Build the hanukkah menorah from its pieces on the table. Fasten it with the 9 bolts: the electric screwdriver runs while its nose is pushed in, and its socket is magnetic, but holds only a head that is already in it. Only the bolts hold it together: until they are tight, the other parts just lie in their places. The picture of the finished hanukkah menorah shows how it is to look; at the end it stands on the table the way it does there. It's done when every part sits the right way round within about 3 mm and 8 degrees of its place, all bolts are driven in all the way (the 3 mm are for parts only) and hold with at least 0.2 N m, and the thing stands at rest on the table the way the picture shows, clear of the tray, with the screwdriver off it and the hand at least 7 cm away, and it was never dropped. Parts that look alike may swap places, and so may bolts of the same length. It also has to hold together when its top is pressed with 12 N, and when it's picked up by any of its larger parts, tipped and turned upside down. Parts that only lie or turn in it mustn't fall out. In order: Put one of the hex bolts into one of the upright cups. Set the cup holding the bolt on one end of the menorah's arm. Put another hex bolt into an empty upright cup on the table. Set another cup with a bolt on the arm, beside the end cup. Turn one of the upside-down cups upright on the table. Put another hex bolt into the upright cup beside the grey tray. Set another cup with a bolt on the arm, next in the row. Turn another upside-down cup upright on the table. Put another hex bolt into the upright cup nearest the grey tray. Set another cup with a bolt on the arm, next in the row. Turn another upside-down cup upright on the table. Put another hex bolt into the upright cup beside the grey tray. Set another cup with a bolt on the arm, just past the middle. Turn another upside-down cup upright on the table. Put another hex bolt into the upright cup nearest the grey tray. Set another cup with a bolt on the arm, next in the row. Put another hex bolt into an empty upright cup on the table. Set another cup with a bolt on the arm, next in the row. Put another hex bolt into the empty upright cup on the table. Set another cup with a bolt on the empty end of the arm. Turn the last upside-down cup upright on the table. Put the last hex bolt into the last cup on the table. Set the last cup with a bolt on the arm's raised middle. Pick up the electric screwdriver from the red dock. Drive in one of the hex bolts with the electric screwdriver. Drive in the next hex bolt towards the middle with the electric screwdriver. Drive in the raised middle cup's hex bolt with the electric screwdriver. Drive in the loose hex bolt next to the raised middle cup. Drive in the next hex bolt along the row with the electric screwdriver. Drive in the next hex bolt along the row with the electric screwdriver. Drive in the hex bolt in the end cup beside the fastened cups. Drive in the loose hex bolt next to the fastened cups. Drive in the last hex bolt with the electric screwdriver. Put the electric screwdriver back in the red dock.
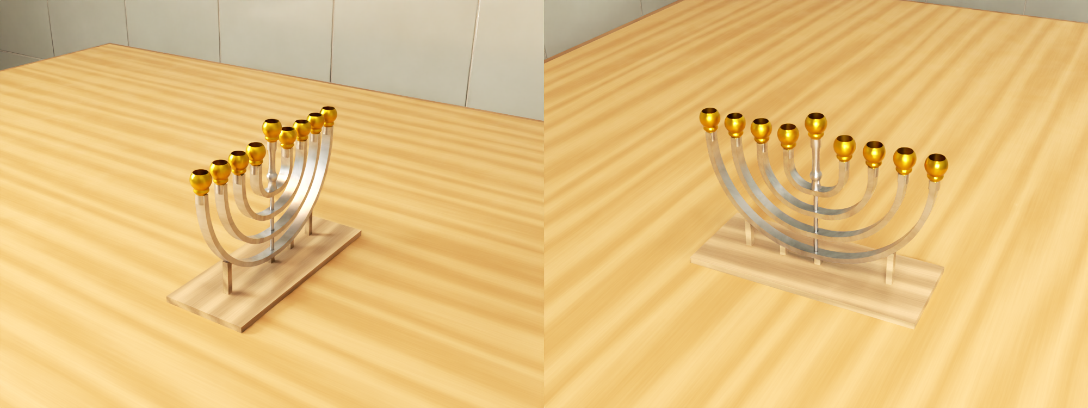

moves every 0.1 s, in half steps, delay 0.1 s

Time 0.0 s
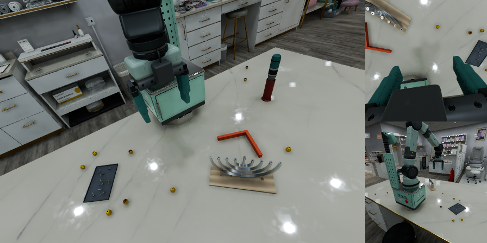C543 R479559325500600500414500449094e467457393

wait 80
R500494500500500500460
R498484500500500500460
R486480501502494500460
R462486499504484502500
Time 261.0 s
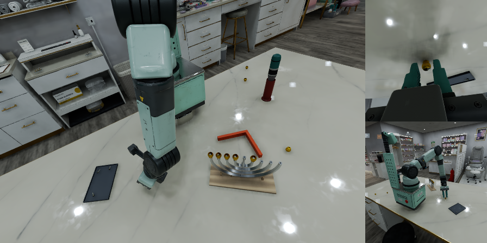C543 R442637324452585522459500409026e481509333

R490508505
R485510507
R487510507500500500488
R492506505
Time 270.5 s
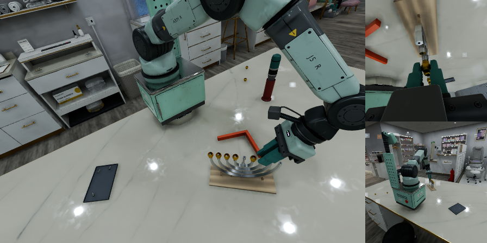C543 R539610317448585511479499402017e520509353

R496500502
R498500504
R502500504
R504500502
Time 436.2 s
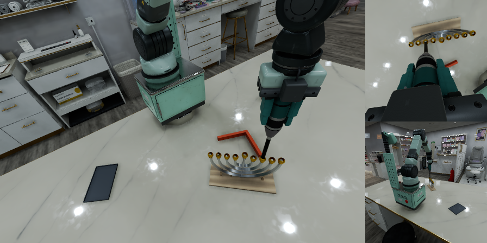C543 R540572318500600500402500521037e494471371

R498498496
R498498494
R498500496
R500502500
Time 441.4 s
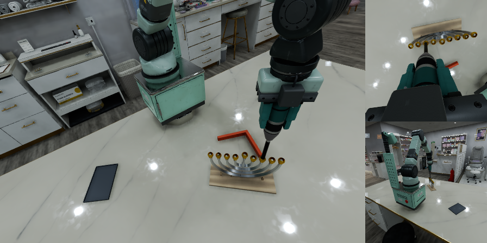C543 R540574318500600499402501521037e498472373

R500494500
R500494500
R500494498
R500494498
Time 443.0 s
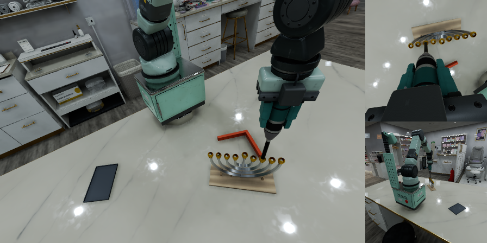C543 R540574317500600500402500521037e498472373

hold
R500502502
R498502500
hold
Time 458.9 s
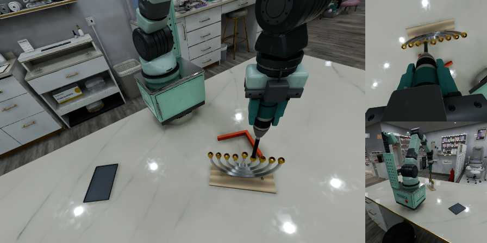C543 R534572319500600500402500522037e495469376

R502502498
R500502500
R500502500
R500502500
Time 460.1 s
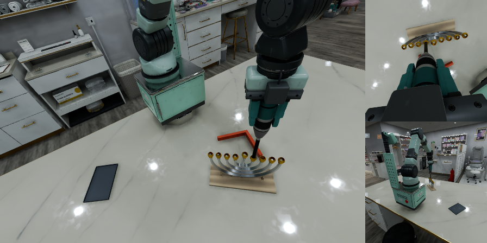C543 R534573319500600500402500522037e496470376

hold
R500506500
hold
hold
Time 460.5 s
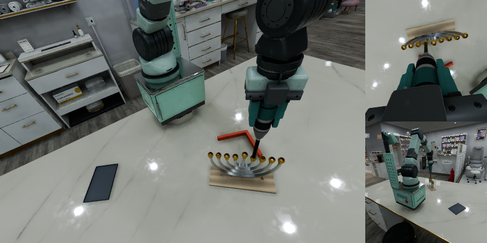C543 R534573319500600500402500522037e496470376

hold
hold
hold
hold
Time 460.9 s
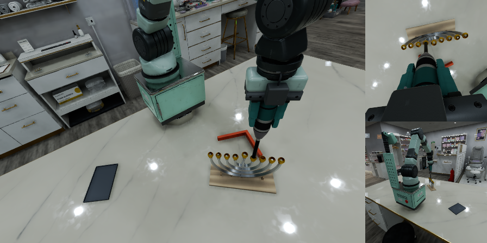C543 R534574319500600500402500522037e496470376

hold
hold
Re510502503
hold
hold
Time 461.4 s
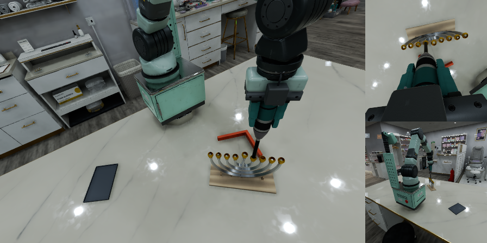C543 R534574319500600500402500522037e497470376

R500504500500500500500
hold
R498502500
R498498500
R500494500
R502496498
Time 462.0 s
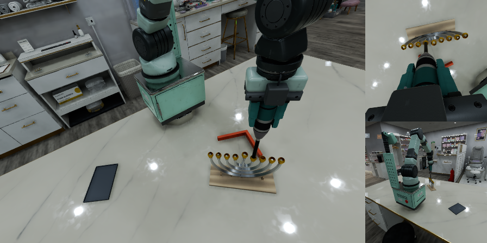C543 R534573319500600500402500521037e497470376

R502498496
R500498498
R502498500
R500498504
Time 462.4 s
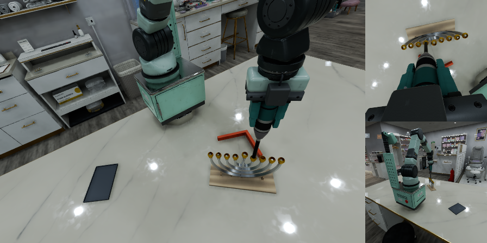C543 R534573319500600501402500521037e497470376

hold
R498498504
R498498502
R498498500
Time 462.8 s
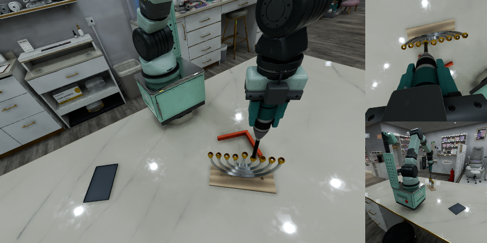C543 R534573319500600500402500522037e497470377

hold
R500498496
hold
R500500498
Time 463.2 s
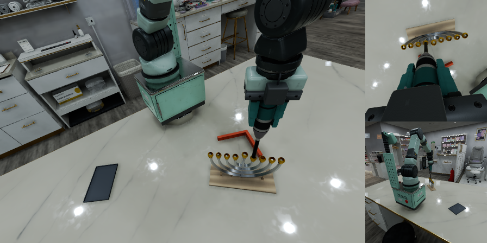C543 R534573319500600500402500521037e497470376

R502500502
R500502502
R498504502
R498506500
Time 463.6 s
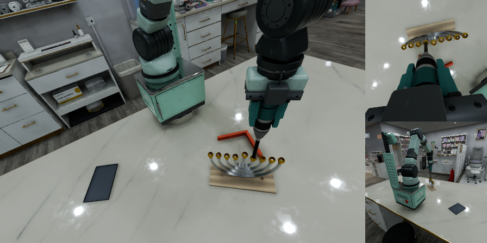C543 R534573319500600500402500522037e497470376

hold
R500506500
R498508500
hold
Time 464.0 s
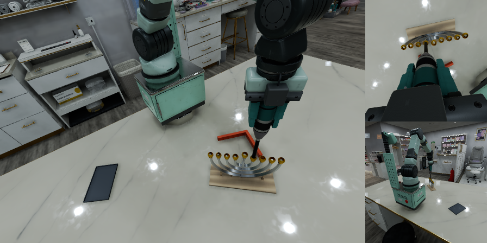C543 R534574319500600500402500522037e497470376

hold
R500506502
hold
R500508500
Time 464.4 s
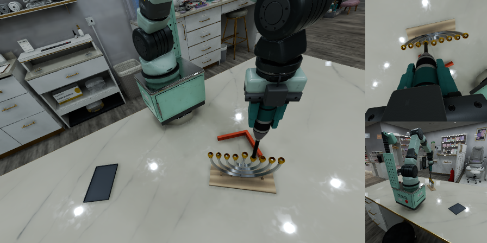C543 R534574319500600500402500522037e497470376

hold
hold
hold
hold
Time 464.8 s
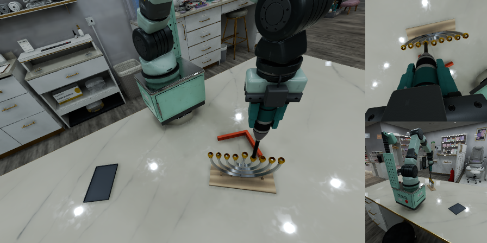C543 R534574319500600500402500521037e497470376

hold
hold
hold
hold
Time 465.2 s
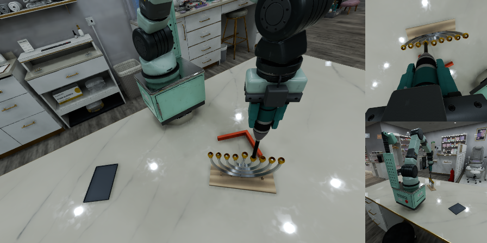C543 R534574319500600500402500521037e497470376

hold
hold
hold
hold
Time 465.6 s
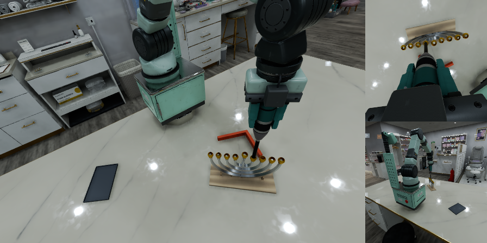C543 R534574319500600500402500521037e497470376

R500506502
hold
hold
R500506500
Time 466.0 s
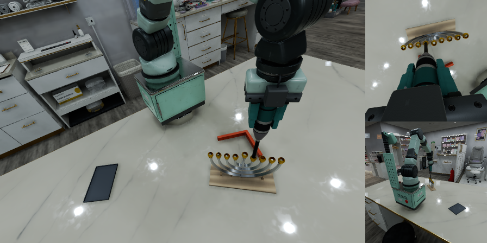C543 R534575319500600500402500521037e497470376

hold
hold
hold
R500506500
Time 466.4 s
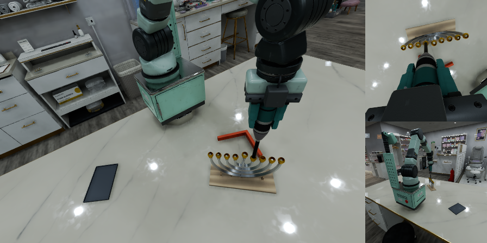C543 R534575319500600500402500521037e497470376

hold
R500506502
R500506502
hold
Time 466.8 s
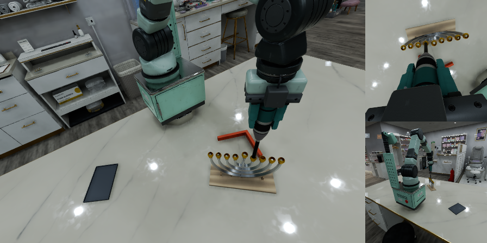C543 R534575319500600500402500521037e497470376

R500508500
hold
hold
hold
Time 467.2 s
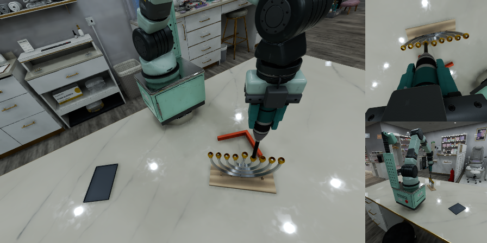C543 R534575319500600500402500521037e498470376

hold
hold
hold
R500508500
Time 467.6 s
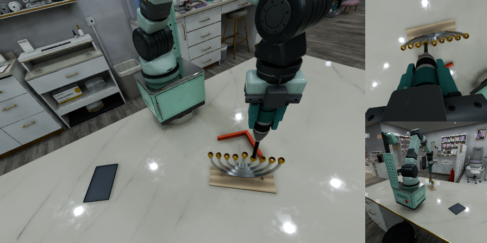C543 R534575319500600500402500521037e498470376

hold
hold
hold
hold
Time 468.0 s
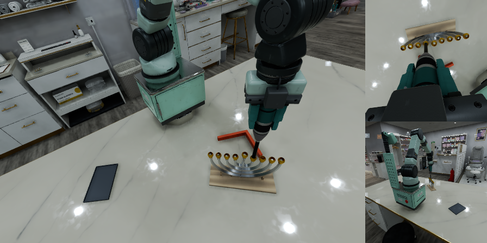C543 R534575319500600500402500521037e498471376

hold
hold
hold
hold
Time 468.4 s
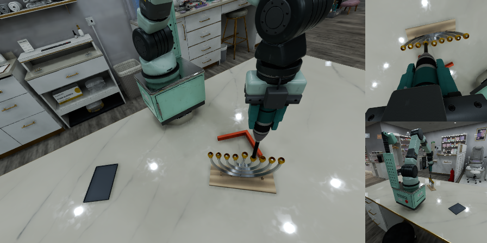C543 R534575319500600500402500521037e498471376

hold
hold
hold
hold
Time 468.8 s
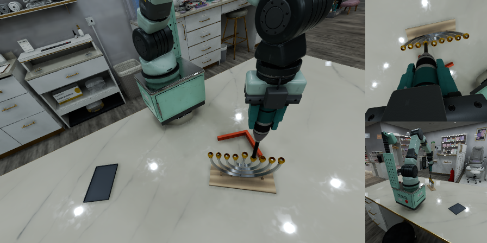C543 R534575319500600500402500521037e498471376

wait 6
R500504502500498500500
R500502502500494500500
R500492500500492500500
R500478500500488500500
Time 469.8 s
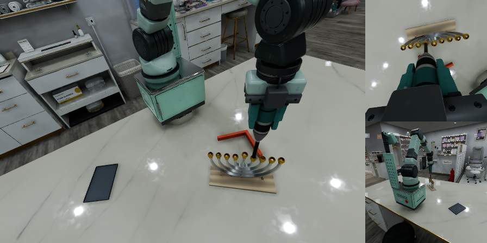C543 R534575319500600500402500520037e497470376

R500470500500488500500
R500468500
R496470500500500500500
R486466503500504500500
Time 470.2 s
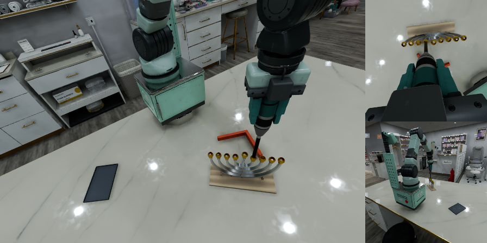C543 R534570319500600500401500513037e496469377

R478470502500508500500
R472486504500512500500
R476500504500512500500
R486508503
